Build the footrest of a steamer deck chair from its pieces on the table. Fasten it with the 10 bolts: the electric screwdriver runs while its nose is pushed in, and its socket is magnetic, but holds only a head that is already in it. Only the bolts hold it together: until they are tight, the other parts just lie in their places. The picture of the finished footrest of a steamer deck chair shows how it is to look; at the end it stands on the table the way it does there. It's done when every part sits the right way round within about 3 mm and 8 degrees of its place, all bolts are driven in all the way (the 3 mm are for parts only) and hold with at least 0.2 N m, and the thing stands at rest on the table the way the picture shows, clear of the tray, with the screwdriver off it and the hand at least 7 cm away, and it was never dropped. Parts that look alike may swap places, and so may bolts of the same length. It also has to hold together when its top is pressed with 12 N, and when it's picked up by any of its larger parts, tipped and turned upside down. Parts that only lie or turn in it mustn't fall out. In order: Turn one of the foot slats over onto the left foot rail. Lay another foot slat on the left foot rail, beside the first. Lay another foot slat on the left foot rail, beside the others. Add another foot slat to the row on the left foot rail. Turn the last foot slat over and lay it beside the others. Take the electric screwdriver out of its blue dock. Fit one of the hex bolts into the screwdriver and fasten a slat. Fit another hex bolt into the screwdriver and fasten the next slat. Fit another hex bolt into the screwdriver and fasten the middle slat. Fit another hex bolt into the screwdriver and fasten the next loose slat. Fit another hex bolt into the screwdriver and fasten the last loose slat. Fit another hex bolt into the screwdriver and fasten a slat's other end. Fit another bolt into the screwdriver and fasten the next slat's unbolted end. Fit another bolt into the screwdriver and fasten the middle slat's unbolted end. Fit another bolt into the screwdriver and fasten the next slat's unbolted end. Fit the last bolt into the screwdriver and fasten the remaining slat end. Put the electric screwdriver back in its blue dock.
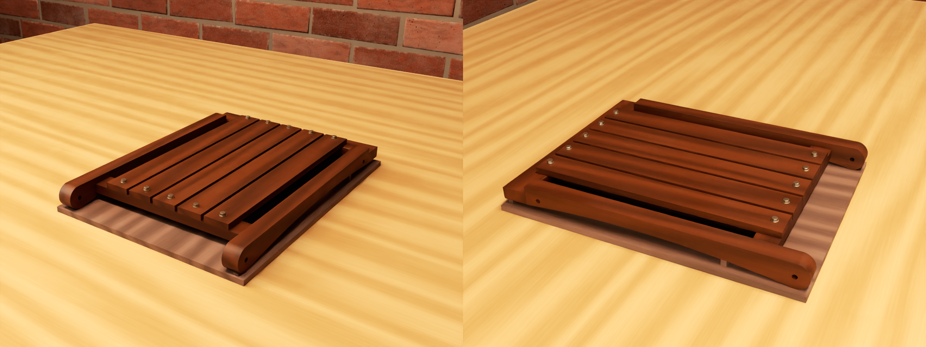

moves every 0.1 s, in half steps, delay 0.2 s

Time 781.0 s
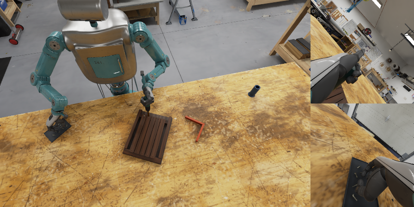C557 R338737358507599487411500454003t518534607i519560608m507544574e305693428 L474676363435490425424505565000t565405580i522468568m505471565e509707478

L500492500
hold
hold
hold
hold
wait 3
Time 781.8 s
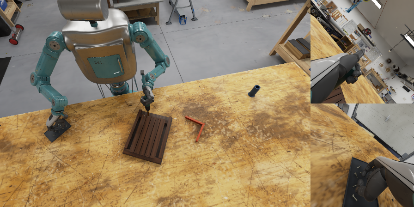C557 R338737358507599487411500454003t518534607i519560608m507544574e305693428 L474674363435489425424505565000t565405580i522468568m505471565e509707478

hold
hold
hold
hold
hold
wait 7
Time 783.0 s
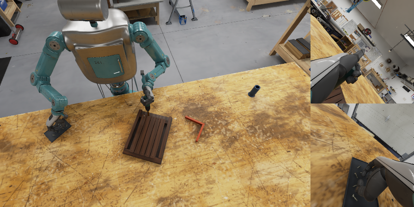C557 R338737358507599487411500454003t518534607i519560608m507544574e305693428 L474674363435489425424505565000t565405580i522468568m505471565e509707478

hold
hold
hold
hold
hold
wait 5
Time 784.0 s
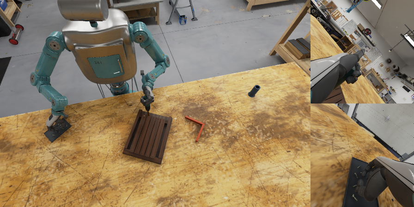C557 R338737358507599487411500454003t518534607i519560608m507544574e305693428 L474674363435489425424505565000t565405580i522468568m505471565e509707478

hold
hold
hold
hold
hold
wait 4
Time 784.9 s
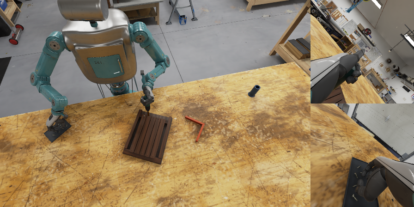C557 R338737358507599487411500454003t518534607i519560608m507544574e305693428 L474674363435489425424505565000t565405580i522468568m505471565e509707478

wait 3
L500502500
hold
L500504500
L500504500
L500504500
L500504500
L500506500
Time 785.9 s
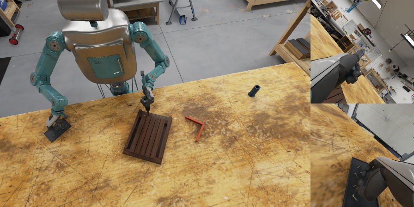C557 R338737358507599487411500454003t518534607i519560608m507544574e305693428 L474675363435489425424505565000t565405580i522468568m505471565e509708478

L500508500
hold
L500508498
hold
L500498500
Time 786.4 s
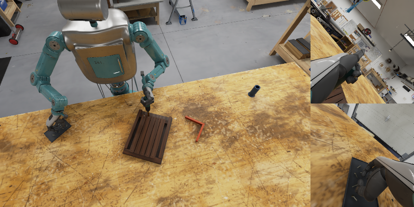C557 R338737358507599487411500454003t518534607i519560608m507544574e305693428 L474676363435489425424505565000t565405580i522468568m505471565e508708478

L500498500
hold
hold
hold
hold
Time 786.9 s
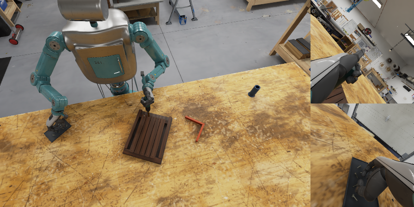C557 R338737358507599487411500454003t518534607i519560608m507544574e305693428 L474676362435489425424505565000t565405580i522468568m505471565e508708478

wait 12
L500500500
L500504500
L500510500
L500512500
L500512502
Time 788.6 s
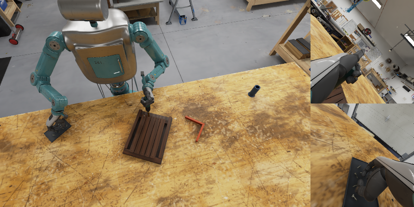C557 R338737358507599487411500454003t518534607i519560608m507544574e305693428 L474677362435489425424505565000t565405580i522468568m505471565e507708479

L500512500
L500512500
L500510498
hold
hold
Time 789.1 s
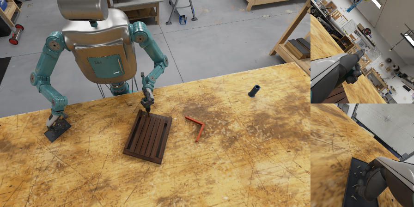C557 R338737358507599487411500454003t518534607i519560608m507544574e305693428 L474678363435490425424506565000t565405580i522468568m505471565e507708480

hold
Le456518509
R500500498 L500508500
R501502494 L500510500
R502502488 L502512498
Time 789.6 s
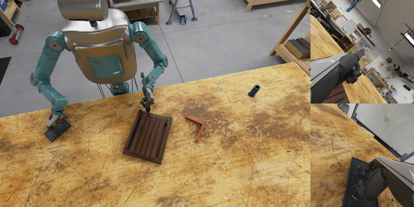C557 R338737358507599487411500454003t518534607i519560608m507544574e305693428 L474679363435490425424505565000t565405580i522468568m505471565e502710480

R502500486
R502500488
R502502488 L502510500
R502504490
R501506494 L502512498
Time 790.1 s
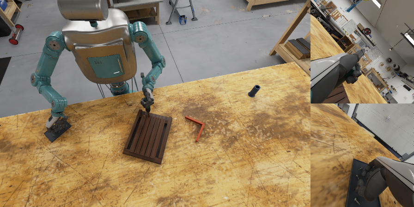C557 R338737355507599487411500454003t518534607i519560608m507544574e307694426 L474679363435490425424506565000t565405580i522468568m505471565e502710481

R500508498
R500508500
R502506500
hold
hold
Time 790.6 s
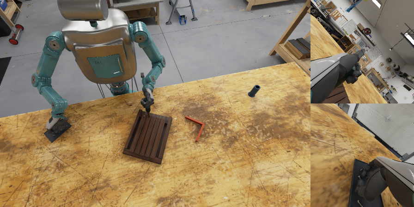C557 R338739354507599487411500454003t518534607i519560608m507544574e308694426 L474679363435490425424506565000t565405580i522468568m505471565e502710481

hold
L500510500
hold
R500502498 L502512500
L502512498
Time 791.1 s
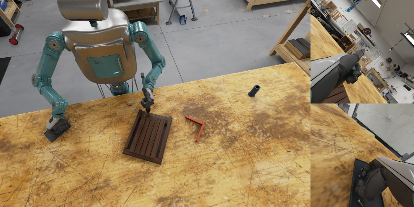C557 R338739354507599487411500454003t518534607i519560608m507544574e308694426 L474680363435490425424506565000t565405580i522468568m505471565e502710481

R500504500
R500504500
R500504500t499505500i500495500
hold
Ri500495500
